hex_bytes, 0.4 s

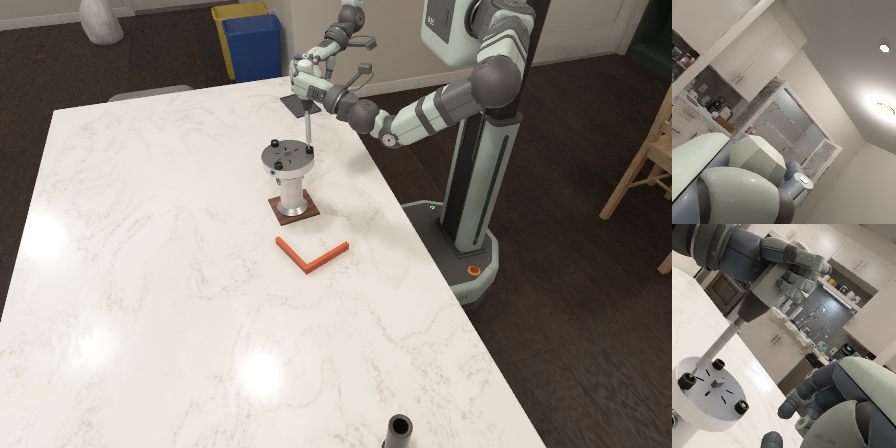R -51 571 1084, -20 89 -42, -65 -44 -62, 6, tips 15 26 90, 15 53 92, 5 36 62, -8 34 55. L -87 460 986, -33 -20 92, 91 20 37, 0, tips 31 -51 87, 17 -31 66, 5 -27 62, -7 -23 59. Base. Camera 1613, 0 70 71, 100 1 0

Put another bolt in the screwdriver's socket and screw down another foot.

800800800800800800EB78008008008008008008008008008008008007D480C7FA800800800FFF800800800800800800800800800800800800800800800
